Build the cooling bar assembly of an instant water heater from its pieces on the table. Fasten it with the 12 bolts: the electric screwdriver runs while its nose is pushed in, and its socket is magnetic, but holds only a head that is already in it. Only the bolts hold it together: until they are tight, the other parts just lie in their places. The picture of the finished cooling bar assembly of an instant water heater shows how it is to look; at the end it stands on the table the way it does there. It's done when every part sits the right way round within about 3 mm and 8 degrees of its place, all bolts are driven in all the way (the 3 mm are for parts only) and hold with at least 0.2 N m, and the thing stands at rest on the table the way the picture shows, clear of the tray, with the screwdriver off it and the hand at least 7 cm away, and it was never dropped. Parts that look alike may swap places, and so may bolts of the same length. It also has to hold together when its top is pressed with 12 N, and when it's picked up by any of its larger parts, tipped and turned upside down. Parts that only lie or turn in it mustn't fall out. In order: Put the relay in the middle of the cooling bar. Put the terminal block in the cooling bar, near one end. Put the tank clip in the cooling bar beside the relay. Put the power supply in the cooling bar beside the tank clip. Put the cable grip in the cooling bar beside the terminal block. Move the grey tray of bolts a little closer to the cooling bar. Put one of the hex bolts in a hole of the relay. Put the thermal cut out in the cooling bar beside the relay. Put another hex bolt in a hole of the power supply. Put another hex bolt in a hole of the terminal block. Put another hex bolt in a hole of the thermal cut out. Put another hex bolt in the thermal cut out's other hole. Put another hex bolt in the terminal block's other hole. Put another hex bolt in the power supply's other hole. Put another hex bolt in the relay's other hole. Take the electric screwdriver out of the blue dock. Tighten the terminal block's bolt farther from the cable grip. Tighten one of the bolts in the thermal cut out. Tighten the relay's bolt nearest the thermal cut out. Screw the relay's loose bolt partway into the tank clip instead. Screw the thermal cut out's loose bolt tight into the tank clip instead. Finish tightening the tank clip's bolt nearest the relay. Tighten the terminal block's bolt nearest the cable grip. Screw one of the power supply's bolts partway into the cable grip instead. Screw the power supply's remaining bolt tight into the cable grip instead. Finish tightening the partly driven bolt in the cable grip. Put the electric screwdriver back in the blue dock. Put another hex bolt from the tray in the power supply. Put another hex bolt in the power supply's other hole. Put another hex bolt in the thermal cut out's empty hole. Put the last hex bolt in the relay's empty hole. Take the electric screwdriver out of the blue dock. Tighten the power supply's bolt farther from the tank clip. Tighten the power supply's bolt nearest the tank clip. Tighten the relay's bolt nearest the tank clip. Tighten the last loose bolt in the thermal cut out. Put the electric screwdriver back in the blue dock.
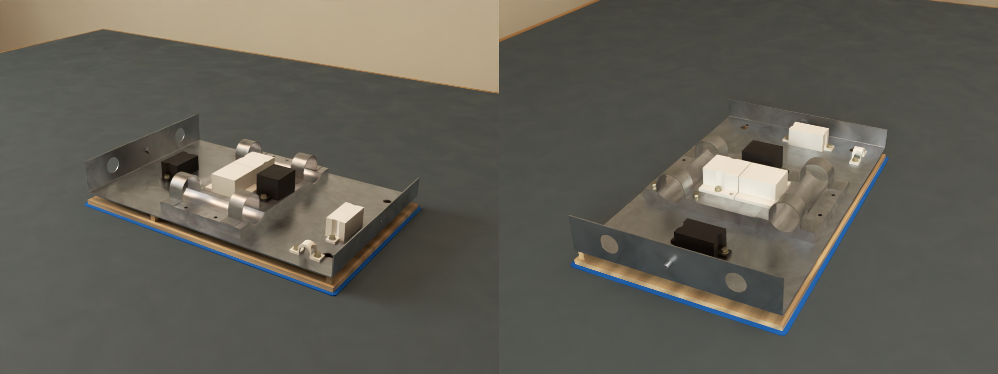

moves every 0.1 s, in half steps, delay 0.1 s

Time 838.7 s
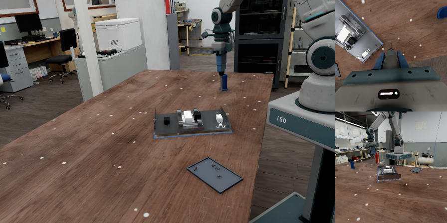C524 R556580537501600499561501579034e590466476

R527488601500530500500
R529488601500530500500
R529488601502530500500
R527488601502530500500
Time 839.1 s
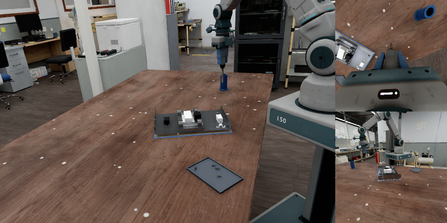C524 R562577558501600499577500564034e589472487

R527488601500528500500
R527488603500524500500
R527488603502522500500
R525488597502520500500
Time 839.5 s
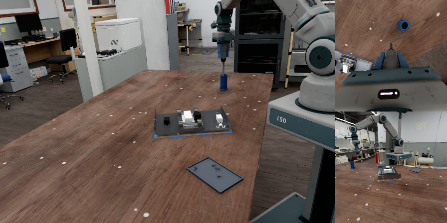C524 R567575580501600499588500548034e588483500

R522490587502516500500
R517496569502512500500
R512502547502510500500
R507508524
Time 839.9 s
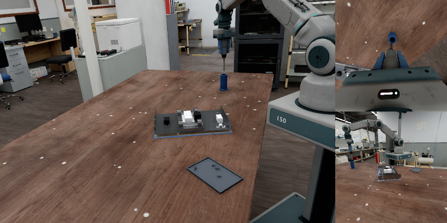C524 R571574597501600499593500537034e589496512

R502510508
R500506500
hold
hold
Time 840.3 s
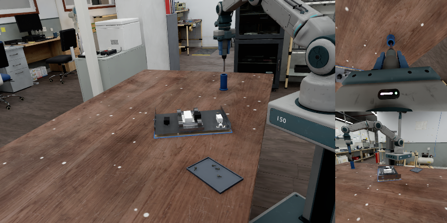C524 R572576599501600500593500536034e589500515

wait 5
R500510498
R498526498
R498538500500500502500
R500542500
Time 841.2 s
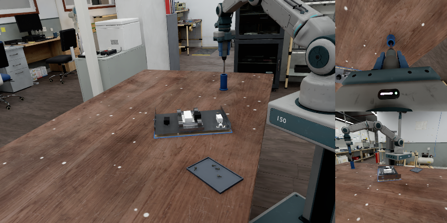C524 R572579599501600500593500536034e589501515

R502552500
R502564500
R502564500
R502554500
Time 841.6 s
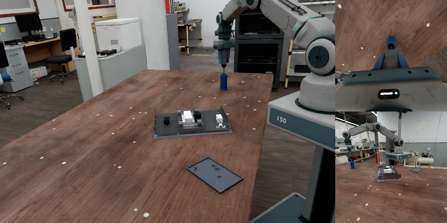C524 R572590599500600500593500536034e588505517

R500536500
R500524500
R500514500
R500510498
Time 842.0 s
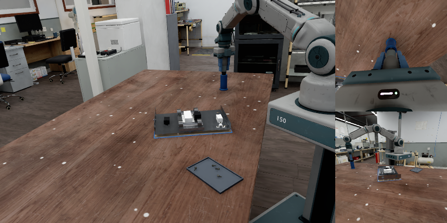C524 R572599599500600500593500536034e588509519

R500506498
R500502500
hold
hold
hold
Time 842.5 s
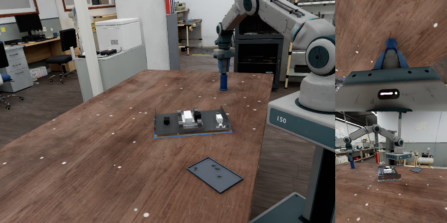C524 R572601599500600499593501536034e588509519

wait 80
R500500500500500500522
hold
hold
hold
R500490500
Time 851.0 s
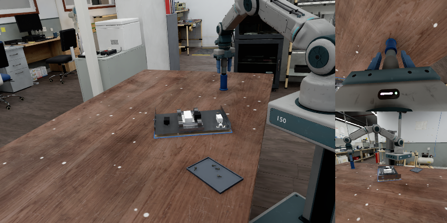C524 R572601599500600499593501536056e588509519

R500468500
R502448500
R502434498
R502428498
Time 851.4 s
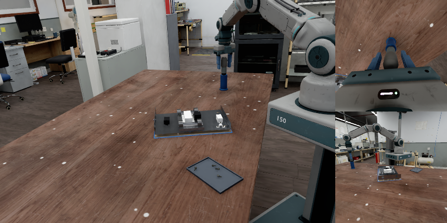C524 R572593599500600500593501536056e588507518

R500426498
R498428494
R495430484498500498500
R490446462496498496500
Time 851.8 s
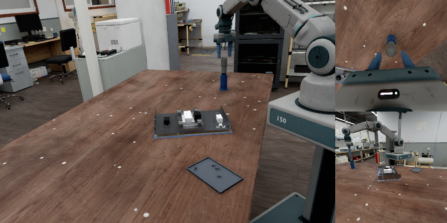C524 R572578598500600499593500536056e589500515

R483470433494496496500
R480492409492494496492
R477504395490494496500e493438442
R477512391490494494492
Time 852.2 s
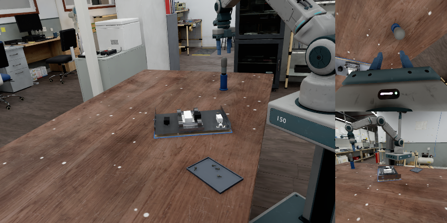C524 R569573583502600495592500539048e587489506

R475514391490494494500
R473514393488492495493
R473516393488492495500
R471518395488492495492
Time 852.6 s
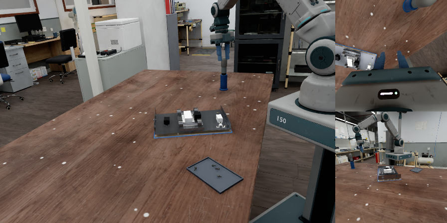C524 R563576560507599488590499543034e585479494

R471518395488492493500
R469518399486492493493
R467518401486490493500
R465520402486490491492
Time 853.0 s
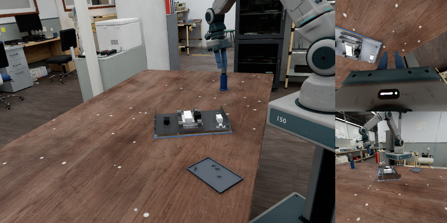C524 R557580538512597479587499549020e582474485

R461522402484490491500
R459524402484490491500
R459526402484490491500
R459526400483488489500
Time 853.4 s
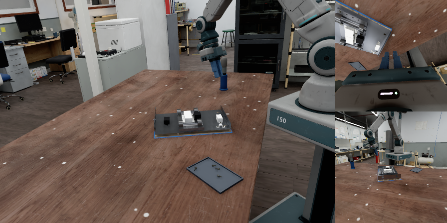C524 R549585517521593470583499556012e577473480

R461526402483488489500e467514490
R463526404483488489500
R463524406483488489500
R459526404485488487500
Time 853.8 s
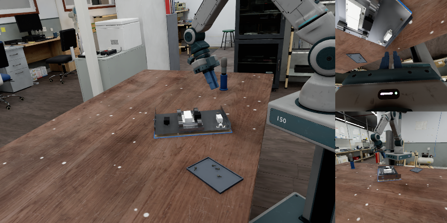C524 R541590496532587462578499563012e569476477

R459528404485488487500
R463528404483488487500
R469526403483490487500
R473526401485490487500
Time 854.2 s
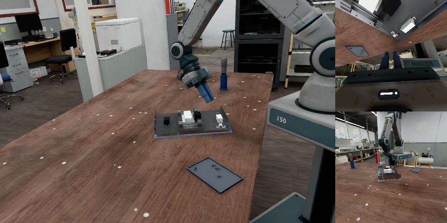C524 R533596476544578456572499570012e559483473

R475528397485488487500
R481528397485488487500
R487528398487490487500
R493526398487490487500
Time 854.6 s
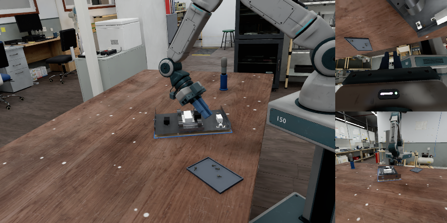C524 R528602454555569453565499576012e548491468

R497528398487490487500e461542474
R499528398489490486500
R499528400489490488500
R499526398489492488500
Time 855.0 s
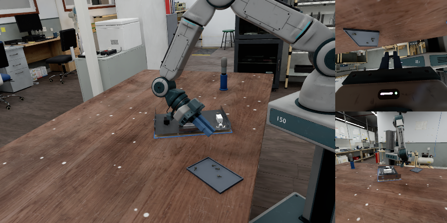C524 R528608432566558452559499580012e540499461

R501524396491492488500
R501524400494494490500
R502526408494494492500
R501530428494496494500
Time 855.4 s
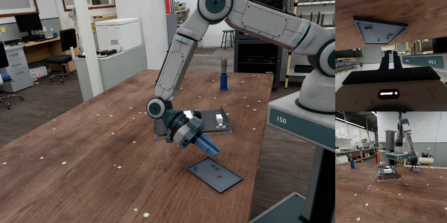C524 R528613411573550453555499584012e532509452

R502536454496498496500
R501534476
R500526492
R500516498500500500500
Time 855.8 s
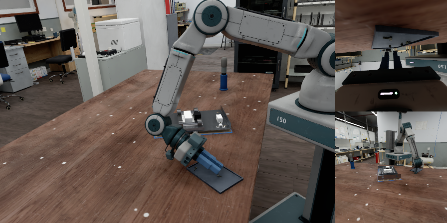C524 R528620402575547453553500585012e528517446

R500508500
hold
hold
hold
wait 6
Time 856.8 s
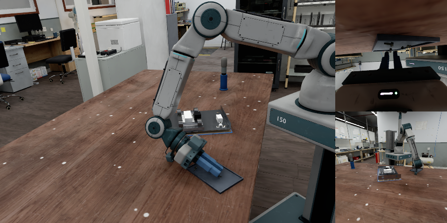C524 R528621402575547453553500585012e527519446

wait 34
R500500500500496500500
R500502502500488500500
R498504504500482500500
R498504504500484500500
R498506502500490500500
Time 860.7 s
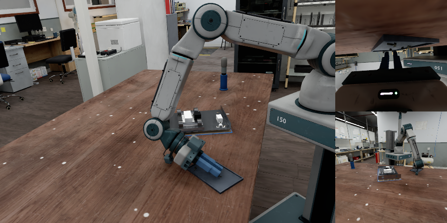C524 R528622402578547459547500589012e527520443

R500508502
R500506500
R500504500
hold
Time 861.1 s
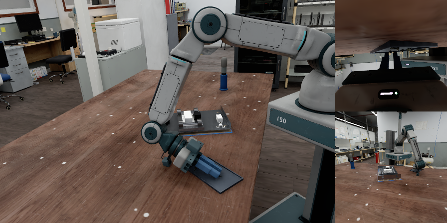C524 R528623403580547462543500591012e526522442

R500502502
hold
hold
hold
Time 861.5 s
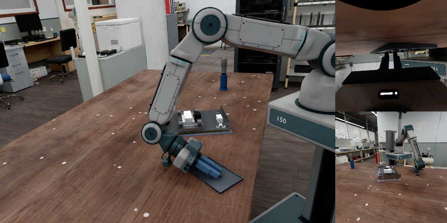C524 R528624403580547462543500590012e526523442

hold
R500500500500500500497
hold
hold
R500500500500500500497
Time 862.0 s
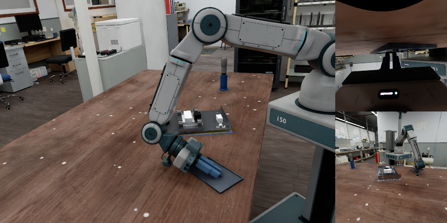C524 R528624403580547462543500590007e526523442

hold
hold
R502498500
R500488500
R500476500
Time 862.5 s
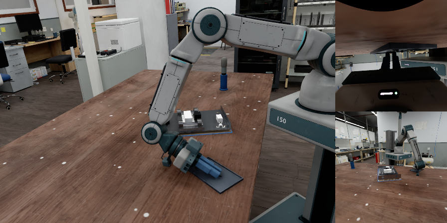C524 R528624403580547462543500590006e526523442

R500474500
R500480500
hold
hold
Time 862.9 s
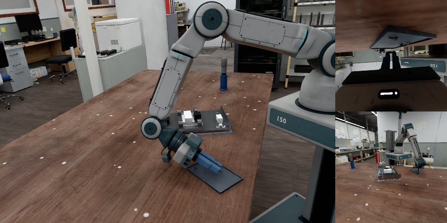C524 R528619403580547462543500590006e527519442

hold
hold
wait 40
R498492504502502502500
R496478510504504506500
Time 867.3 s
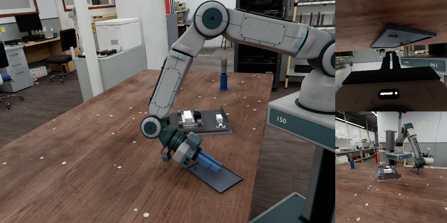C524 R528619403580547462543500590006e527519442

R491474524509508512500
R480482539513516519500e523446527
R472492551517520523500
R473496557519522525500
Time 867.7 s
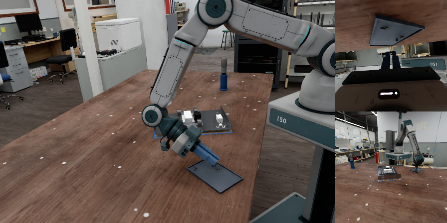C524 R526615407573556460549499587006e531510445

R475498559521524523500
R475496559523524523500
R475496561525522521500
R475494559527522517500
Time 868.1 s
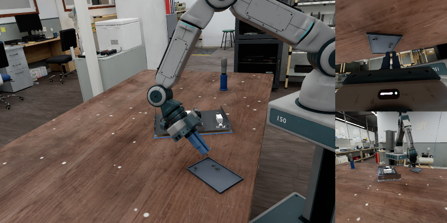C524 R520614420555573459563496577006e537499450

R475494559531522515500
R473496559533520514500
R473496559531520515500
R473498559531520513500
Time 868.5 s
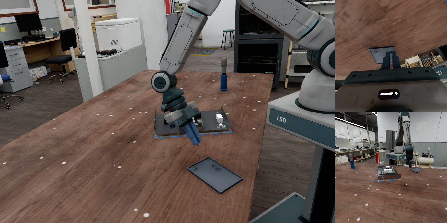C524 R514613433539587469576489564006e542491448

R471496561531520515500
R471496559529520517500
R471496559529522517500
R473498561529524517500
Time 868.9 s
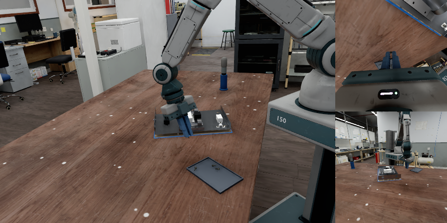C524 R508612445526595484586485549006e545487444

R473498559527524519500
R473496559525522519500
R471496561527522519500
R469498564527524519500
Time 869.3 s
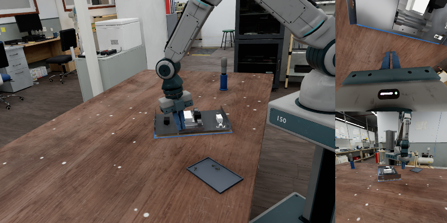C524 R502612458511599499595489531006e547485439

R467498570527524515500
R464496578529524511500
R464498578528522507500
R467504568524518505500
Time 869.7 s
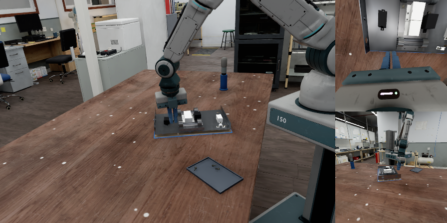C524 R495611473502598518599495512006e544488434

R477514553518512503500
R486524537512508501500
R493530520508504502500
R496528510
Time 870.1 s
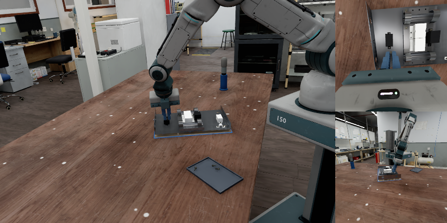C524 R490614485502595531600497501006e538496430

R498520504
hold
hold
hold
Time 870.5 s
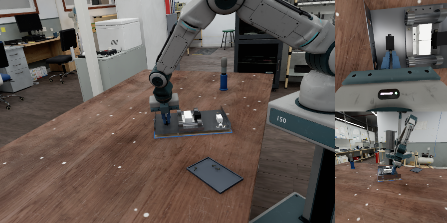C524 R489618486502595532600498501006e536499430

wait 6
R498504500
R498508502
R500510502e496506508
R502508502
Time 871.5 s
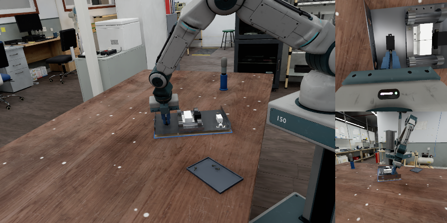C524 R489619486502595532600498501006e536500430

R502504502
R502504500
R500502500
hold
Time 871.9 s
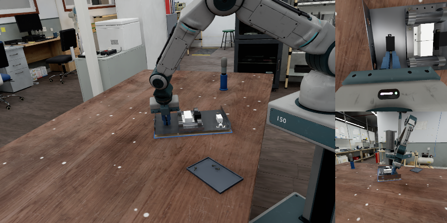C524 R489620487502595532600498501006e536500431

R498502500
hold
R498504500
R500506502
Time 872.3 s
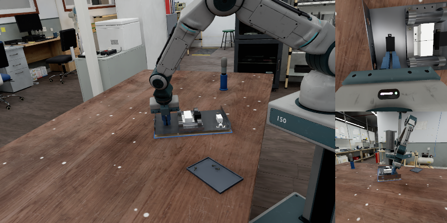C524 R489620487502595532600497501006e535500431

R500508502
R500510500
R500512500
R500500500
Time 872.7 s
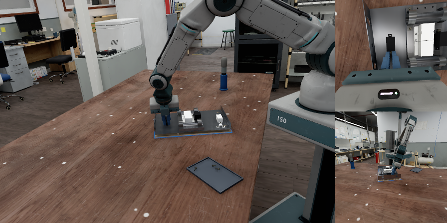C524 R489620487502595533600498501006e535501431

hold
hold
hold
hold
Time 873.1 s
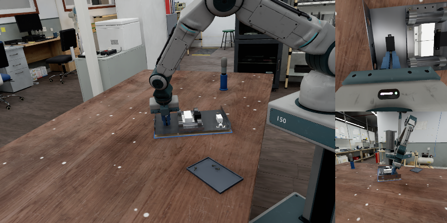C524 R489620487502595532600498501006e535501431

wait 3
R500494498
R502490498
R502488498
R502490500500500498500
